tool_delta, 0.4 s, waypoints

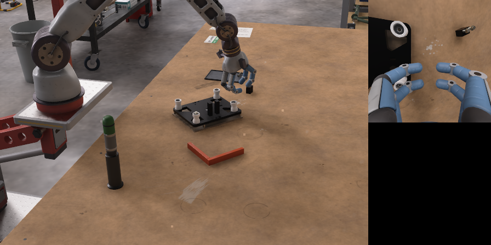R 175 847 1868, 22 97 12, 77 -24 59, 24, tips 18 -20 131, 18 20 130, -18 20 130, -18 -20 131. Base. Camera 928, -2 46 89, 100 4 0

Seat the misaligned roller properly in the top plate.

R497490496506505535499t500500500i500500500m500500500r500500500 B500500500
